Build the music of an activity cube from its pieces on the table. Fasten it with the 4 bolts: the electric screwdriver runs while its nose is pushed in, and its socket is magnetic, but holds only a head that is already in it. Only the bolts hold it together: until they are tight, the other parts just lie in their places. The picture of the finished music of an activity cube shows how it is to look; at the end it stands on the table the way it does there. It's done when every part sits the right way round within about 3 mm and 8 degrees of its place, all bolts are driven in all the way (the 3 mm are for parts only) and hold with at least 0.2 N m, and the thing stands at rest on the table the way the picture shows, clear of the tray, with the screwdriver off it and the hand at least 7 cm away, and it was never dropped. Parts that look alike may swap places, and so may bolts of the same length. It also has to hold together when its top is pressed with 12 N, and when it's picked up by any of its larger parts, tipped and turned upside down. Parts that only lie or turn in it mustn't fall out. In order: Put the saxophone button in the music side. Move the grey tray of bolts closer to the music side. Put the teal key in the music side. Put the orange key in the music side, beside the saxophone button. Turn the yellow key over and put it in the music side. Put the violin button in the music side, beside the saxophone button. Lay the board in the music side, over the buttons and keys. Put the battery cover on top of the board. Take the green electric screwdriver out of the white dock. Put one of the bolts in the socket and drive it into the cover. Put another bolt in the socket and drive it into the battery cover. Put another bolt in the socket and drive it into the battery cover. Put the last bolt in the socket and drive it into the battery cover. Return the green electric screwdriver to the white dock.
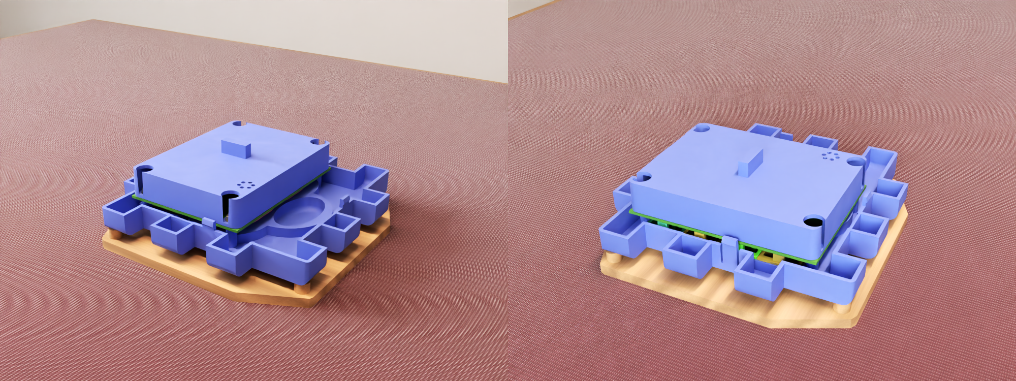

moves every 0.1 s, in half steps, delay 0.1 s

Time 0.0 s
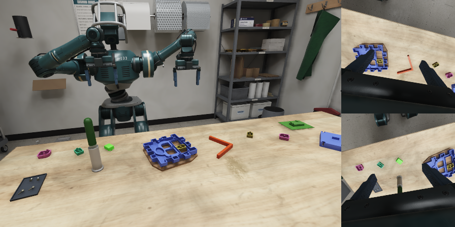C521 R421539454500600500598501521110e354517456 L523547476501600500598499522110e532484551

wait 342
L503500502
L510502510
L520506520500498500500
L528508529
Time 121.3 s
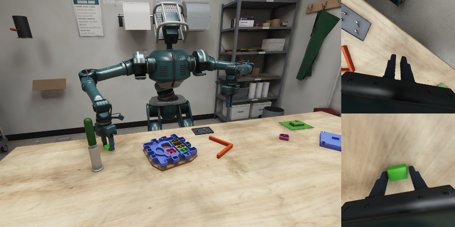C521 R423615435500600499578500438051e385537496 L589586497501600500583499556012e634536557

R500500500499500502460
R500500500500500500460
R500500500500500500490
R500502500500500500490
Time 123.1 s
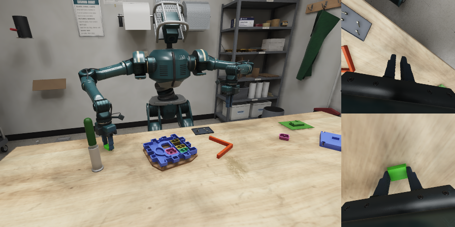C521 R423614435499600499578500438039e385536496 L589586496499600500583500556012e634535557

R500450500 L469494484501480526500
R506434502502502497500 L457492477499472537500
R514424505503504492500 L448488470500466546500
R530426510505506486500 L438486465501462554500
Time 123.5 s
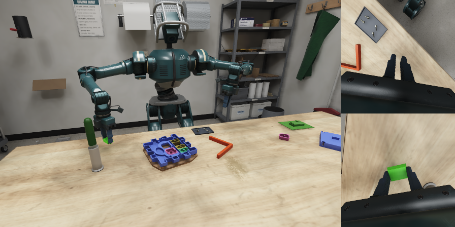C521 R424603435501600500578499437039e383533497 L581584493478598498570517569012e634536557

R546434515509508479500 L431484462505460559500
R570448521512514469500 L432484460508460562500
R587460524515518461500 L435482460511462564500
R604470529517520455500 L435480460516464565500
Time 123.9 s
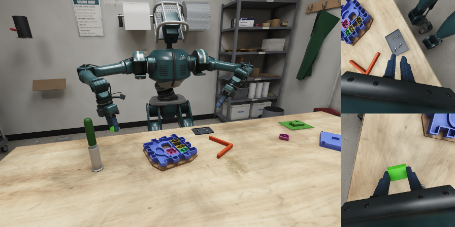C521 R433591438515599504573492432039e382531498 L569582486446584492541535584012e634539557

R611476532519520452500 L435478460520468566500
R614476535522520451500e504506495 L435478460523474565500
R614476535523518450500 L439478461526478565500
R613474534526518449500 L441476462527480563500
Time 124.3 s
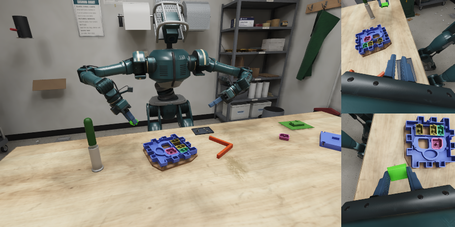C521 R458585445552585513555479419039e383532497 L554577476413547485499530595012e632546555

R611472532528518451500 L442474463525484559500
R611470530528516451500 L449478468521488551500
R611468530529514452500 L455484473518492542500
R610468531531512453500e524534478 L460490480514494531500e471552485
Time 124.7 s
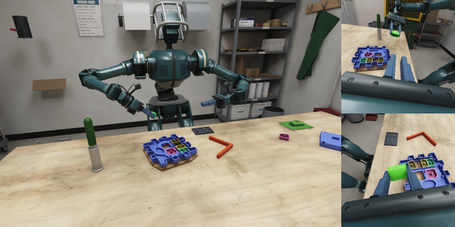C521 R482579452579558520537480409039e385537495 L542572469403512480481508598012e626558550

R604470532531510453500 L467494487508496519500
R600472531531508453500 L478498493504498511500e481532495
R600474531530506458500 L487498497
R592480525525506464500 L496502499500500500500
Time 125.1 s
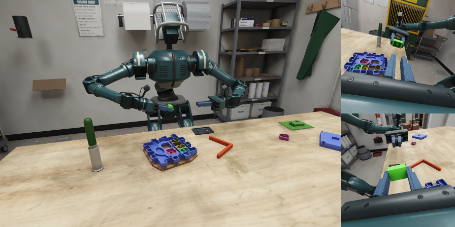C521 R504572459594523524526492404039e391546491 L536571467402500478478500598012e621567547

R580484521519504472500
R561488516515502481500
R544492511509502489500
R528496506505502494500
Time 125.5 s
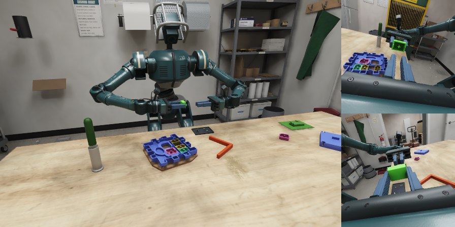C521 R518569463597503523523500403039e401558487 L536571466402500478478500598012e621567547

R516498505
R509500502500500500500
hold
hold
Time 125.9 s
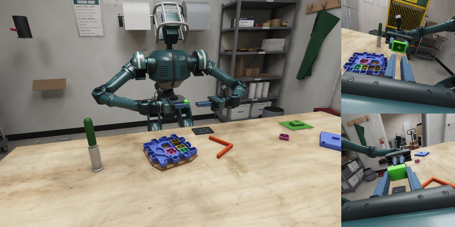C521 R523569463597500523523501403039e403560487 L536571466402500478478500598012e621567547

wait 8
Le496508502
L496500499
L490500500e492512501
L484496498500498500500
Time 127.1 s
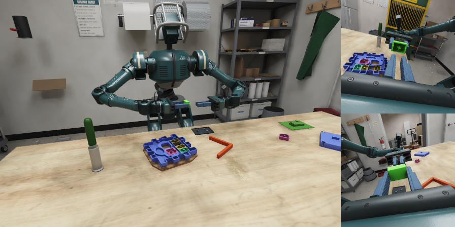C521 R523569463597500523523501403039e403560486 L535571466402500478478500598012e620568547

L480496497e488514496
L474494495500498500500
L469494494
L469494494500498500500
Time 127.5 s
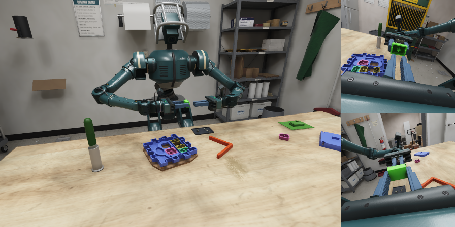C521 R523569463597500523523501403039e403560486 L531570466403500477477500597012e618571546

L474494495500496500500
L476496495
L476496495
L481498495
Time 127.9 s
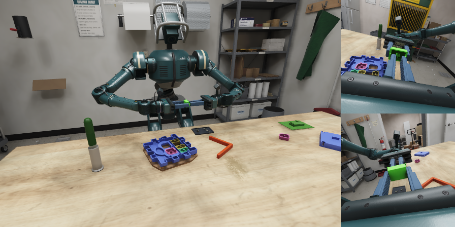C521 R523569463597500523523501403039e403560486 L525569465403500475475500597012e616572543

L487500497
L491500498
L494500498
L496500499
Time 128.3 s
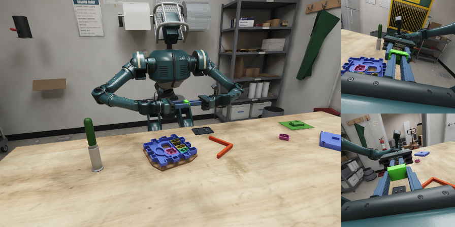C521 R523569464597500523523501403039e403560486 L522569464403500475475500597012e615572542

hold
hold
L500500500502500501488
hold
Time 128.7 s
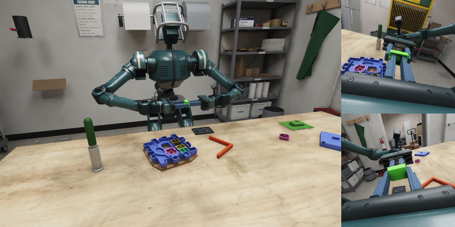C521 R523569464597500523523501403039e403560486 L522569464403500475475500597012e615572541

L499500502500500500500
hold
hold
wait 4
R500500500500502500514
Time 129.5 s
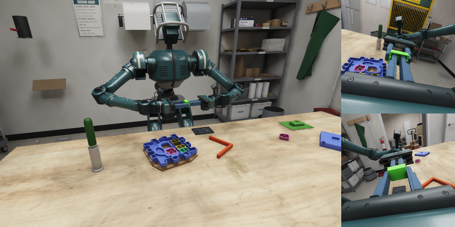C521 R522569464597500523523501403039e403560486 L522569464403500475475499597008e615573541

R500500500500502500513
R500500500500500500500
hold
hold
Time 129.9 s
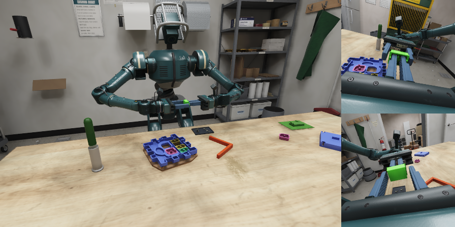C521 R522569464597500523523501403052e403560487 L521569464403500475475499597008e615573541

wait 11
R496500499 L503500500
R490500497 L506500499
R478500496 L510500500
R469500494 L512500501
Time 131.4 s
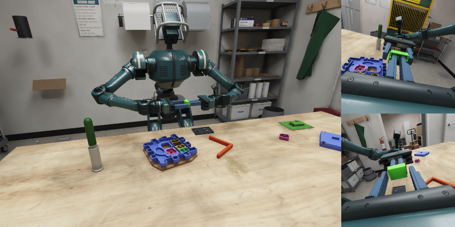C521 R521569463597500523523501403052e403560487 L522569464403500475475500597008e615572542

R458500493496500502500e473480512 L515500504498500499500
R447502490494498505500 L516502505495500496500
R440506492486496512500 L518504503486502489500
R435512493479496521500 L520506500476504482500
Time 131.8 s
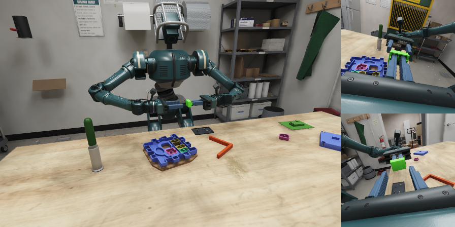C521 R513569462597502523523499403052e397556490 L525569464403501475475501597008e616572543

R430516499470494530500 L519508495465506476500
R425522506461490538500 L517512491456508469500
R424526510454486543500 L517514488446510461500
R424528510451482548500 L517516485440512457500
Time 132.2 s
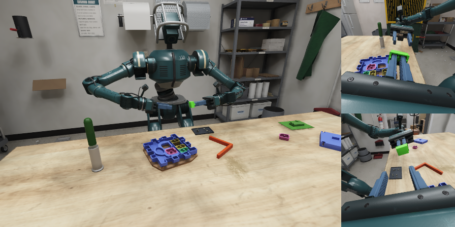C521 R498572462593527524529484406052e388546494 L529571463403512478481528594008e617569542

R423528509451478551500 L517518485438516455500
R420526506453476552500 L518518486440520457500e504478478
R416526504457472553500 L518518486442524458500
R416524504460468555500 L518518486442528458500
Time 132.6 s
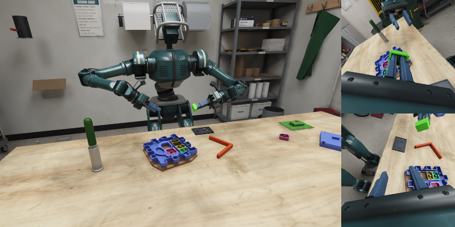C521 R482578464573566520552467421052e382536499 L533574460408532479507568573008e618565538

R416524504463464555500 L517518485443530456500
R415522503467462556500 L518516483444534457500
R419518504473464552500 L518516483447538457500
R426514504478466549500 L518516483449540458500
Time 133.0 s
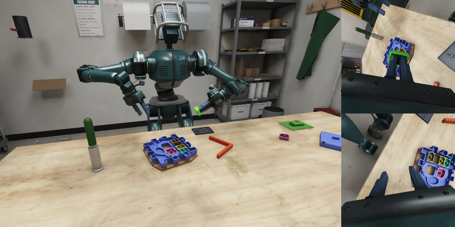C521 R464582464537592511580475446052e381532500 L537578457416551481544583534008e618562533

R438510505481470541500e501488498 L519516485450544459500
R450508502487476533500 L518516486453548459500
R466506502493484522500 L518516486456550462500
R480504503495490514500 L518516486458552463500
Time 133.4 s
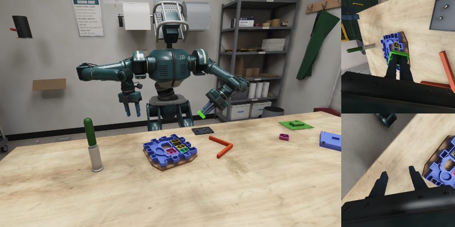C521 R450584465506600502594495467052e381529500 L541581454429569484570570486008e616558527

R492500501497494508500 L521514486461554462500
L521516486464558462500
L522516484466560462500
L521514486470562464500
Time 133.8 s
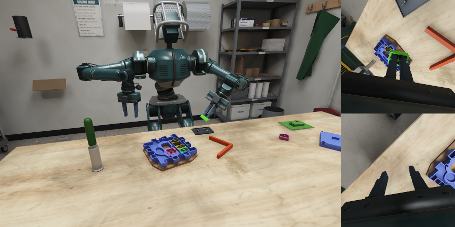C521 R448585465499600500596501472052e381530500 L545584451444582488570539440008e613554521

L523512487473564467500
L521512486476566466500
L521512486480568467500e484472468
L521512489483568467500
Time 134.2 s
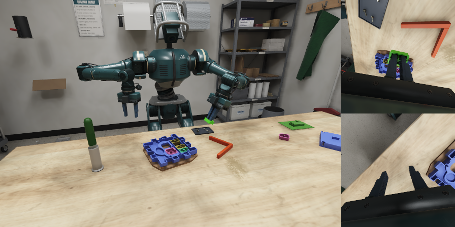C521 R448585465499600500596501472052e381530500 L549587448462592492540509409008e610550515

L521510489487570467500
L521510486490572470500
L521512486493568472500
L520512487495564474500
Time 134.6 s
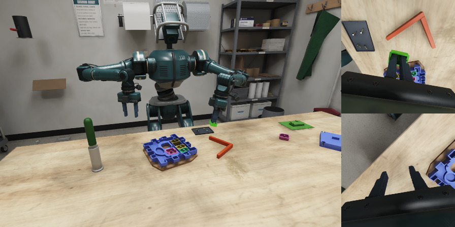C521 R448585465499600500596501472052e381530500 L554589445481598497490495401008e605545509

L516508489497554478500
L512506491498542483500
L510504493499528489500
L505502496499516494500
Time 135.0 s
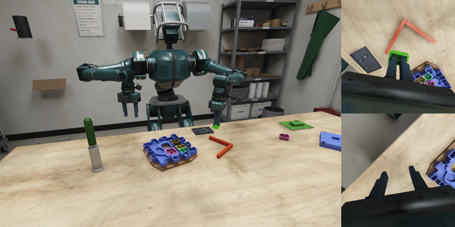C521 R448585465499600500596501472052e381530500 L557591443497600499451498413008e601542505

L501502498500508497500
hold
L500500500
hold
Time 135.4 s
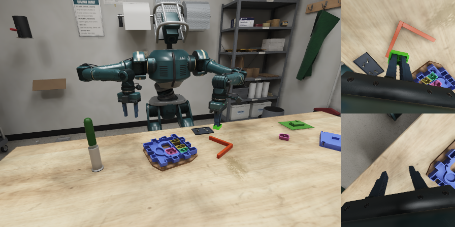C521 R448585465499600500596501472052e381530500 L558592442500600499444499417008e601542504

hold
B500501495
B499505484
B498509469
B497513455
B497516443
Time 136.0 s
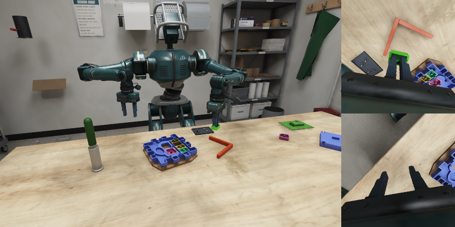C521 R445585468499600500595501468052e380530506 L554592441500600499441499419008e600542500

B497519434
B496521428
B496522425
B496522425
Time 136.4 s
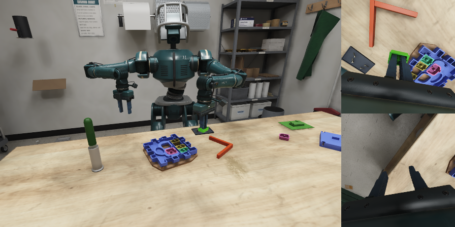C521 R435585483499600500587501451052e378530532 L537592435500600499427500432008e593542486

B497520428
B497518435
B498516444
B498512457
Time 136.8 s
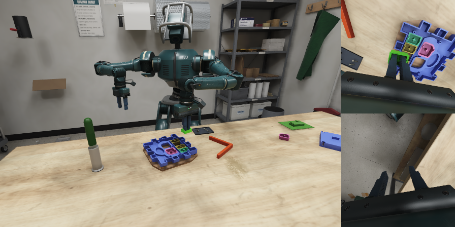C521 R427585501499600500575501434052e382530561 L517592433500600499414500449008e582542471

B498508471
B499504486
hold
hold
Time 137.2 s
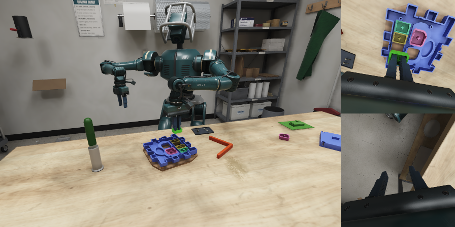C521 R425585510499600500568500427052e385530574 L508592434500600499410499457008e576542465

hold
hold
hold
hold
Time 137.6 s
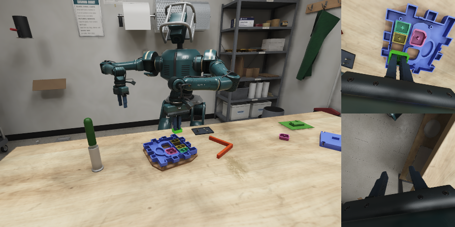C521 R425585510499600500568501427052e385530574 L508592434500600499410499457008e576542465

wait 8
L500502500
L500510500
L502520501
L502532501
L502540501
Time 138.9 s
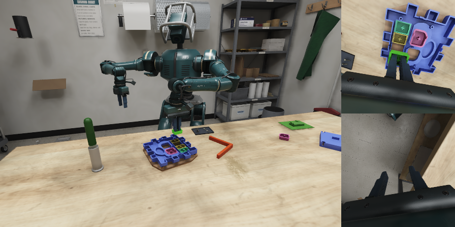C521 R425585510499600500568501427052e385530574 L508594434500600499410499457008e576543465

L503544502
L504542501
L503530500
L500520500
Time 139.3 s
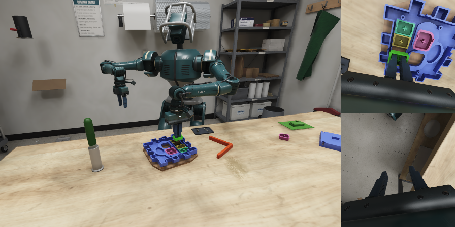C521 R425585510499600500568501427052e385530574 L509603434500600499410499457008e577547466

hold
hold
hold
hold
hold
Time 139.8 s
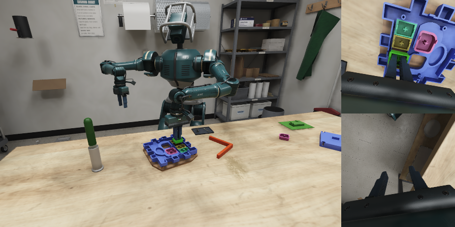C521 R425585510499600500568501427052e385530574 L509605434500600499410499457008e577548467

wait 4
L500502500
L500504500
L501506498
L501508498
L500510500
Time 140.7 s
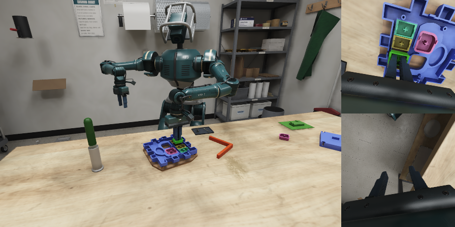C521 R425585510499600500568501427052e385530574 L509606434500600499410499457008e577548467

L497510500
L498508499
L500508500
L502506501
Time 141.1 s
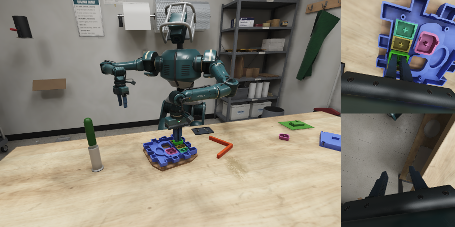C521 R425585510499600500568501427052e385530574 L509608434500600499410499457008e576549467

L502506501
L501506498
L501508498
L500510500
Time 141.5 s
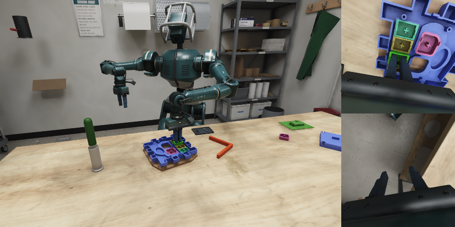C521 R425585510499600500568501427052e385530574 L509609434500600499410499457008e576550467

L501510498
L501510498
L500510500
L500510500
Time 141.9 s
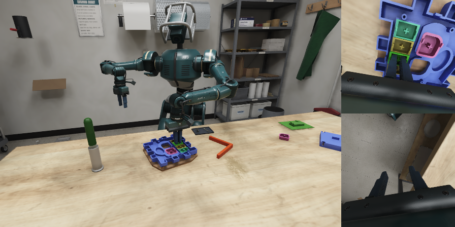C521 R425585510499600500568501427052e385530574 L509611434499600500410499457008e576550467

L500508500
L500500500
hold
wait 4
L500500500500500500514
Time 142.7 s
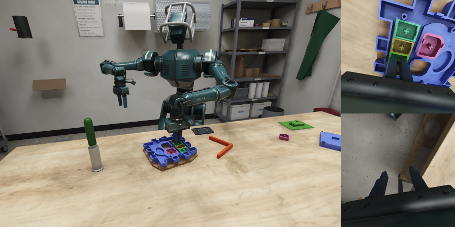C521 R425585510499600500568501427052e385530574 L509612434500600499410499457008e576551468

L501500498500500500504
hold
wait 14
L500498500
L499490502
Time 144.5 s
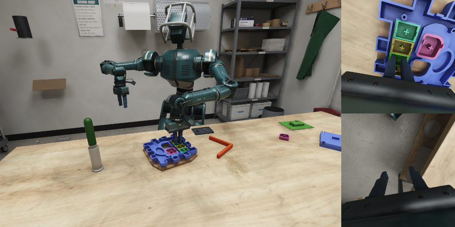C521 R425585510499600500568501427052e385530574 L509612434500600499410499457012e576551468

L499478502
L498462499
L504448498501498498500
L513440500501494498500
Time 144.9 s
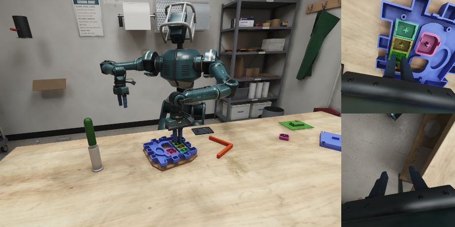C521 R425585510499600500568501427052e385530574 L509607434500600499410499457012e576549467

L528438503500488500538
L545446507500480500500
L564460509500472500500
L583476510500464500500
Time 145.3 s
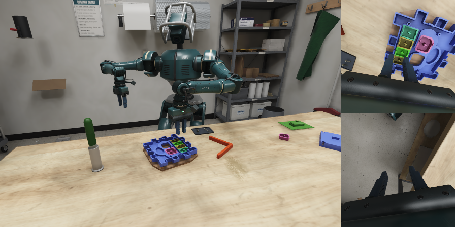C521 R425585510499600500568501427052e385530574 L514595434500600499414500449028e582544466

L597490511502458501500
L604500512503456500500
L607504512501454498500e590492537
L608502510501454498500
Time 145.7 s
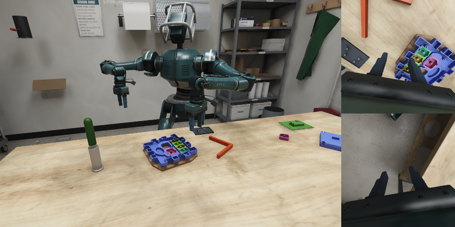C521 R425585510499600500568501427052e385530574 L534592437500600499432499427050e600544471

L608500510500454500500
L607498512500454500500
L606498513501454498500
L606498513503454500500
